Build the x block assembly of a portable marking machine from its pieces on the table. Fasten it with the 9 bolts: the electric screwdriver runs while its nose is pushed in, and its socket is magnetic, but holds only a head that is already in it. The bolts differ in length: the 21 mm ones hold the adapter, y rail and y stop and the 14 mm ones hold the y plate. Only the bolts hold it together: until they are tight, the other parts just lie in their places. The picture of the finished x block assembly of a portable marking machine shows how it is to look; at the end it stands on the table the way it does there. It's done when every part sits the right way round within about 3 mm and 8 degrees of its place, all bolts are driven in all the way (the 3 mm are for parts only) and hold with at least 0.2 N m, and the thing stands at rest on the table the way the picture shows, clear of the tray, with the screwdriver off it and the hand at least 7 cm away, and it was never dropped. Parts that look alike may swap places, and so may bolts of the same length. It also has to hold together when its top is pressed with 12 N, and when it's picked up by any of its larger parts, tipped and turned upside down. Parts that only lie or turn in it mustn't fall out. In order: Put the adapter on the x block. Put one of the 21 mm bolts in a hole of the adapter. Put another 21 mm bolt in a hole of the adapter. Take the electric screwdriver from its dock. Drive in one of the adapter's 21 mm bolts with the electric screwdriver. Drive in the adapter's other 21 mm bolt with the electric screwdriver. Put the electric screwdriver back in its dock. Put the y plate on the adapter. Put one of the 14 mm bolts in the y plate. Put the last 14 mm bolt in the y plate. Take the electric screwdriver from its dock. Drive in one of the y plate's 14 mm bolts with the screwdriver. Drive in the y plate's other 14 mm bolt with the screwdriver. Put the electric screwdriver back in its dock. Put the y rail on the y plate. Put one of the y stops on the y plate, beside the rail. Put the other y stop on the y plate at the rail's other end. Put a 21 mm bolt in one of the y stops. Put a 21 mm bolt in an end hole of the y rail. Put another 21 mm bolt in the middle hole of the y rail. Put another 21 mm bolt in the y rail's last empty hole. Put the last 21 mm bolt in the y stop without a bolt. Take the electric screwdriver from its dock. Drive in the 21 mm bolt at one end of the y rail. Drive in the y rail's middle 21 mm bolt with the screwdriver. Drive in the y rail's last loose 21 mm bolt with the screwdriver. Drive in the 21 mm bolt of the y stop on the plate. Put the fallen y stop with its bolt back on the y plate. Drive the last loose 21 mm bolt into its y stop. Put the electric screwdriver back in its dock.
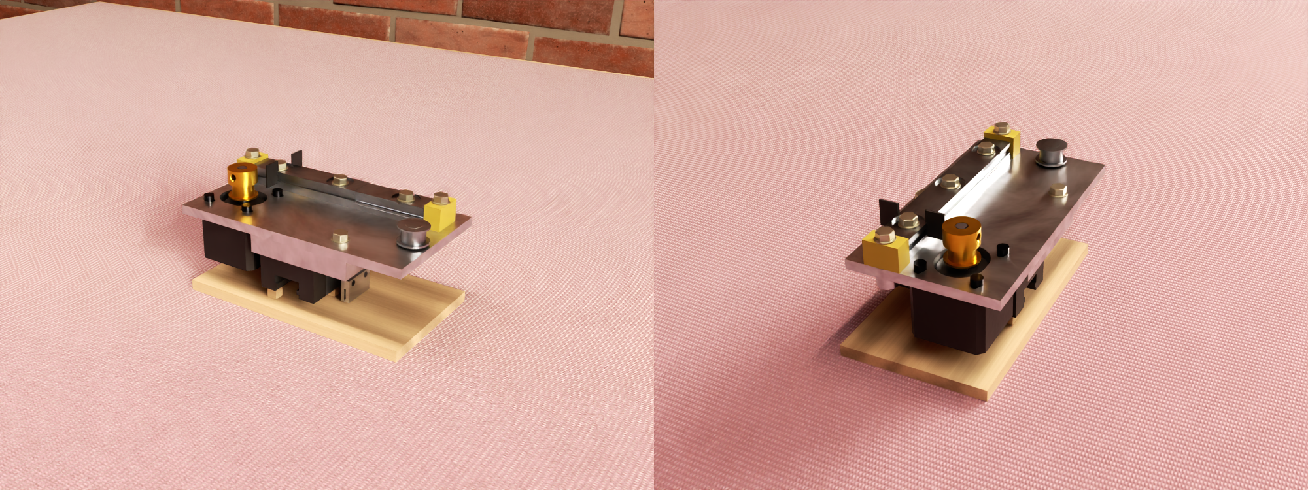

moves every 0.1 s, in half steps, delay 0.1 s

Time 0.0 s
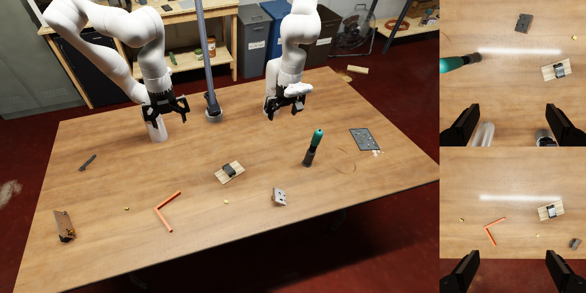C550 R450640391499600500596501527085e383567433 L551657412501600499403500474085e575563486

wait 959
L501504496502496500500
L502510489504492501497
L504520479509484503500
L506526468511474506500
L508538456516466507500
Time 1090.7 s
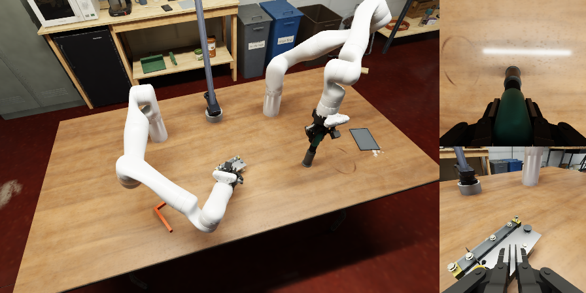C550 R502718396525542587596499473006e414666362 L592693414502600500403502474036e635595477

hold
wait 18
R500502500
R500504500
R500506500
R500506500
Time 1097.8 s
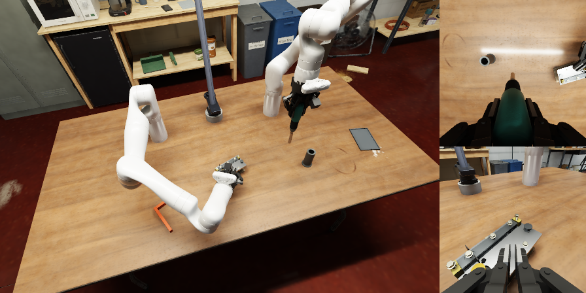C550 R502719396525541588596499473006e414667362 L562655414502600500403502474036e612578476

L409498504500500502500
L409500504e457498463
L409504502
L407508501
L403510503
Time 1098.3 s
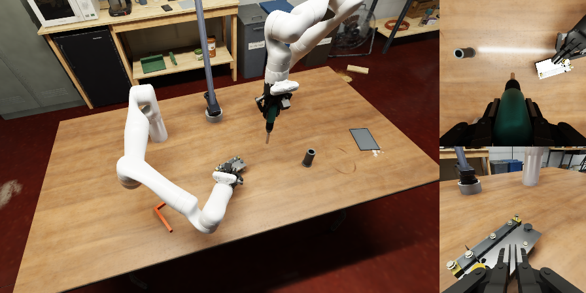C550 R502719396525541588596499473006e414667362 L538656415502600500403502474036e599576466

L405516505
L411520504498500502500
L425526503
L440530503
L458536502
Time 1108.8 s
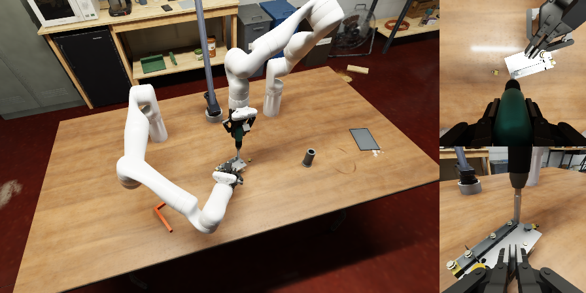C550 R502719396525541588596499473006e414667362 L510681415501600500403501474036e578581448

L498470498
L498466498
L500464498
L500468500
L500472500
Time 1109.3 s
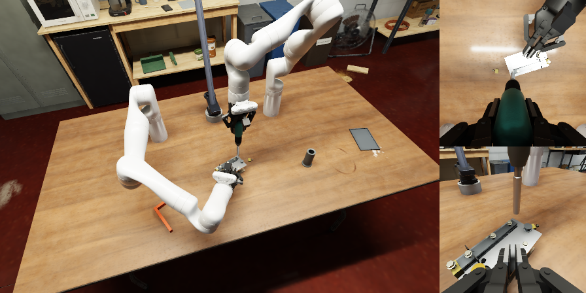C550 R502719396525541588596499473006e414667362 L509673414500600500403500474036e578579450

L502482500
hold
L500496500
hold
hold
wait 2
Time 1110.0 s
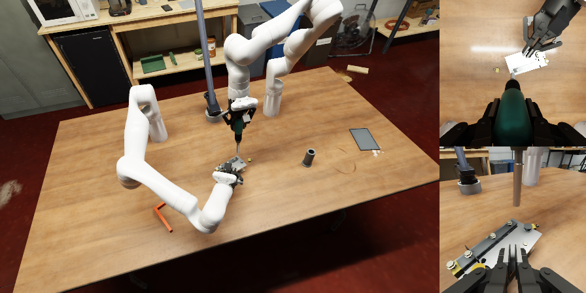C550 R502719396525541588596499473006e414667362 L509670414501600500403501474036e578578451

hold
hold
hold
hold
hold
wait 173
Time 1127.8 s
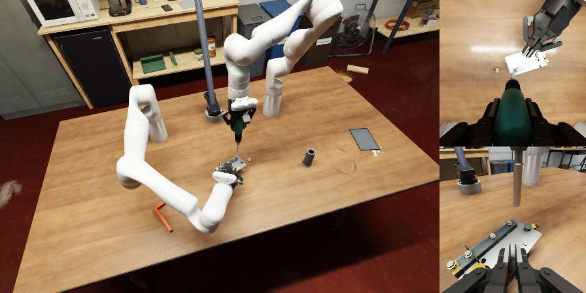C550 R502719396525541588596499473006e414667362 L509670414501600500403501474036e578578451

hold
hold
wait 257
L500500498
L497502496
L491506496
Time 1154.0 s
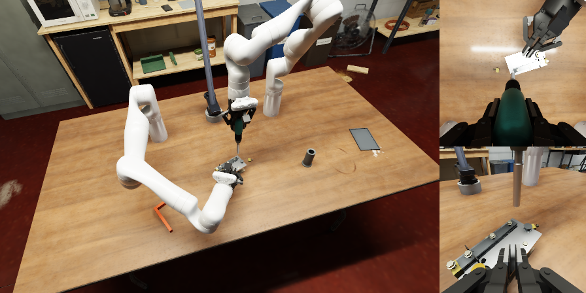C550 R502719396525541588596499473006e414667362 L509670414501600499403501474035e578578451

L487508494
L486508492498500500500
L486508492
L489506496
L493504497
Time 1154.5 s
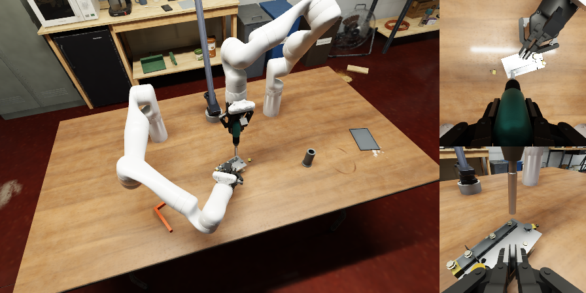C550 R502719396525541588596499473006e414667362 L507673413501600499403500474035e576579449

hold
hold
hold
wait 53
L500500500
L500502500
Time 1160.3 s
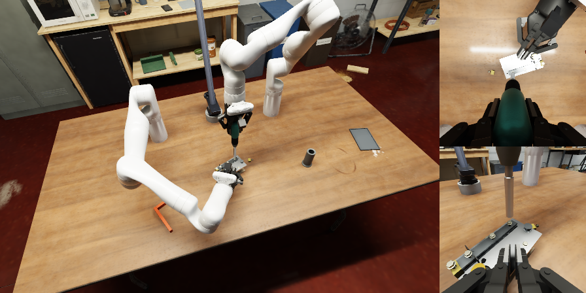C550 R502719396525541588596499473006e414667362 L506673412501600499403500474035e575580448

L500506500
L500508500
L500510500
L500510500
L500508498
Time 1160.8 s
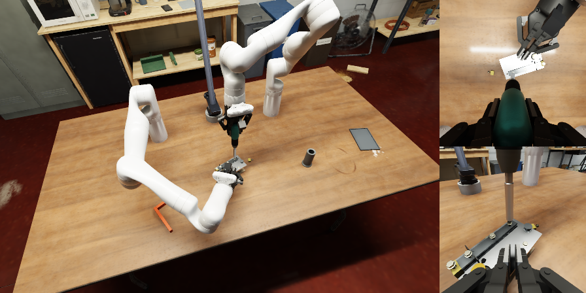C550 R502719396525541588596499473006e414667362 L506675412501600499403500474035e575580447

L498504498
hold
hold
hold
hold
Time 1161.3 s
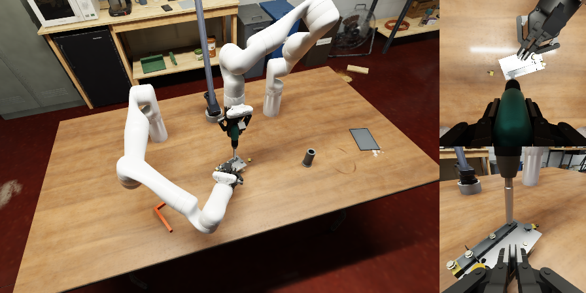C550 R502719396525541588596499473006e414667362 L506676412501600499403500474035e575581447

hold
hold
hold
hold
hold
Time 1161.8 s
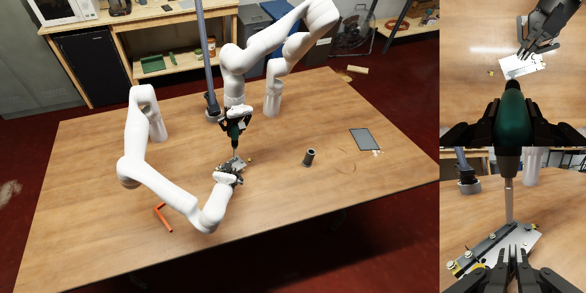C550 R502719396525541588596499473006e414667362 L506676412501600499403500474035e575581447

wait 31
L500506500
L500510500
L500510500
L500510500
L502510500
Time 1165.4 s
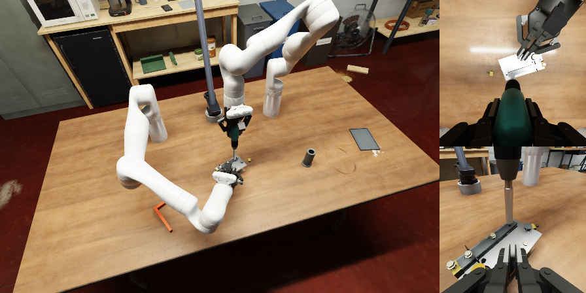C550 R502719396525541588596499473006e414667362 L505677412501600499403500474035e574581447

L498508502
L500510500
L500512500
hold
L500510500
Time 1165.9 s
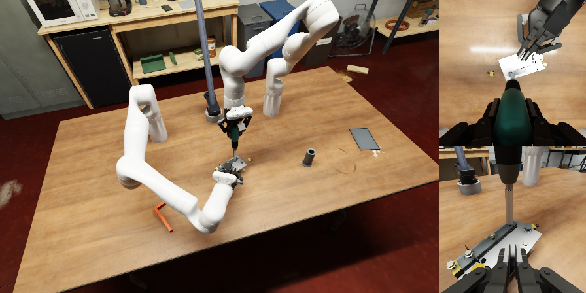C550 R502719396525541588596499473006e414667362 L506678412501600499403501474035e574581446

L500512500
hold
L500512500
hold
hold
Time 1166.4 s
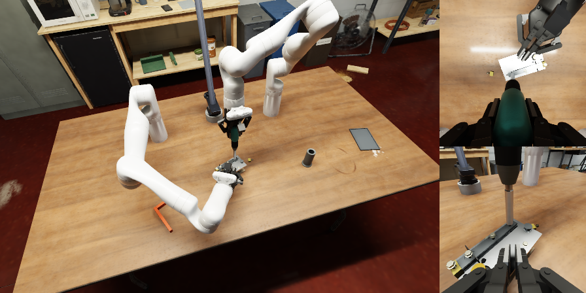C550 R502719396525541588596499473006e414667362 L505678412501600499403501474035e574581446

hold
hold
hold
hold
L502512500
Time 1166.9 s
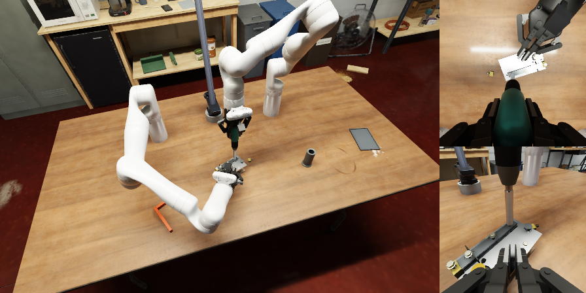C550 R502719396525541588596499473006e414667362 L505679412501600499403501474035e574581446

hold
L502514500
hold
hold
hold
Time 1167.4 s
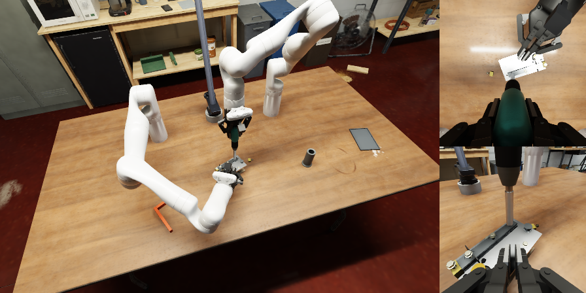C550 R502719396525541588596499473006e414667362 L506679412501600499403501474035e574581446

L502512502
L502514502
hold
L502512500
hold
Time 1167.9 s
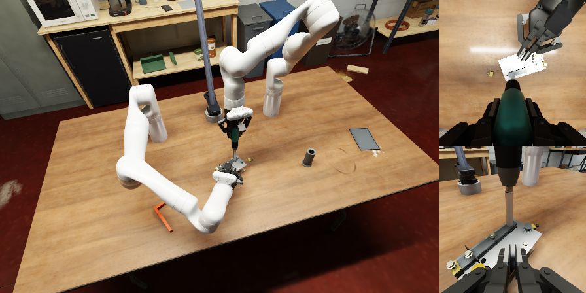C550 R502719396525541588596499473006e414667362 L506679412501600499403500474035e575581446

hold
hold
L500512500
hold
L502514500
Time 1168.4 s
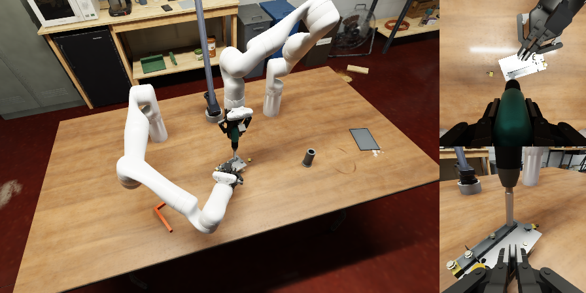C550 R502719396525541588596499473006e414667362 L506679412501600499403501474035e575581446

hold
hold
hold
hold
L500514502
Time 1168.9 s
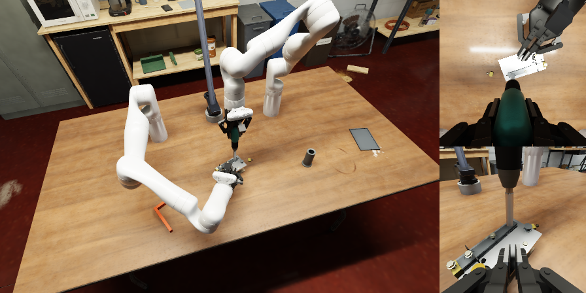C550 R502719396525541588596499473006e414667362 L506679412501600499403500474035e575581446

hold
hold
L502514500
hold
hold
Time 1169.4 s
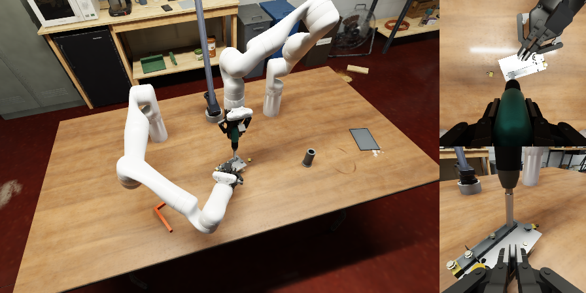C550 R502719396525541588596499473006e414667362 L506680412501600499403501474035e574581446

hold
hold
hold
hold
L502514502
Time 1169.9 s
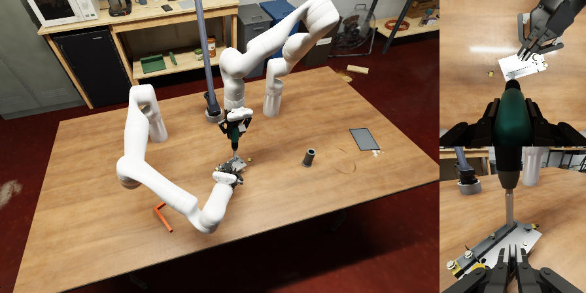C550 R502719396525541588596499473006e414667362 L506680412501600499404501473035e574581446

L502514500
hold
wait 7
Le459460552
hold
hold
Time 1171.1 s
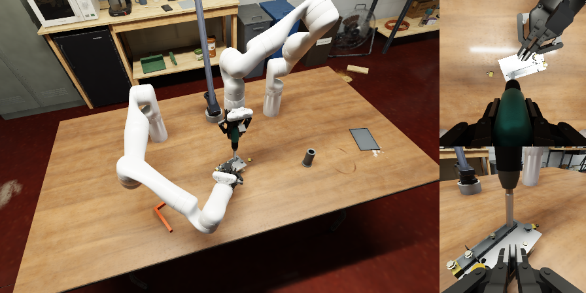C550 R502719396525541588596499473006e414667362 L506680412501600499403500474035e572579449

hold
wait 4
L502512500
L500508502
L500502502
L501492504
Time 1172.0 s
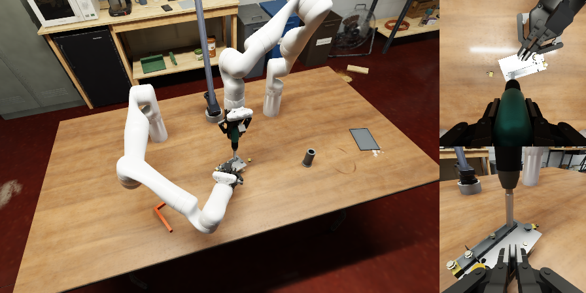C550 R502719396525541588596499473006e414667362 L506680412501600499403500474035e569576453

L498482500
L495474497
L488462492
L482466489
L475478486
